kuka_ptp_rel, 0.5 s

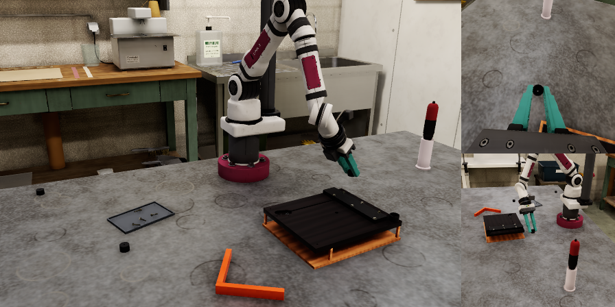R joints -11 35 123 47 53 18, 285 208 81, -16 60 -78, 96 26 0, 21. Camera 1182 -538 537, -87 36 -34, 38 92 0

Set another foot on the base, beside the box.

PTP_REL {A1 9.08, A2 -2.66, A3 3.81, A4 5.48, A5 -2.60, A6 0.25}
GRIP(10.2)
